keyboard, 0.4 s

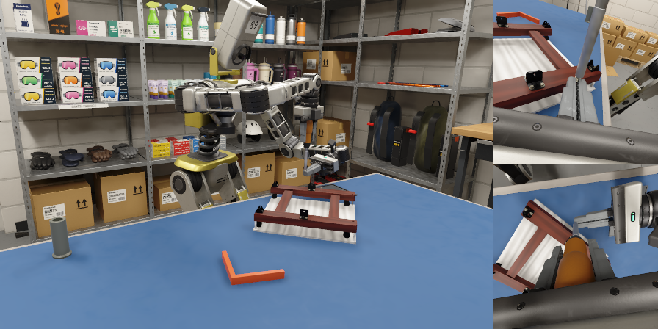R 232 271 1375, 0 100 1, 79 0 61, 35. L 241 407 1382, -77 22 -60, -61 -1 79, 2. Base. Camera 507, 0 26 96, 100 -1 0

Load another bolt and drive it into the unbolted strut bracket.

R> a1 f3 s1 x34 L> x2
